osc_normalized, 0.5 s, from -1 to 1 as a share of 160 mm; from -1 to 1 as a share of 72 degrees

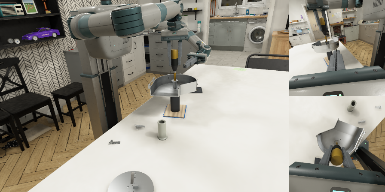R 496 -25 287, 0 0 -100, -89 -46 0, 36. L 458 219 201, -17 -97 -16, -98 18 0, 2. Base. Camera 925 -927 563, -52 74 -42, 83 55 -8

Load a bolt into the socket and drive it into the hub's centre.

[0.000, 0.000, 0.000, 0.000, 0.000, 0.000, 1.00, 0.000, 0.000, 0.000, 0.000, 0.000, 0.000, 1.00, 0.000, 0.000, 0.000]
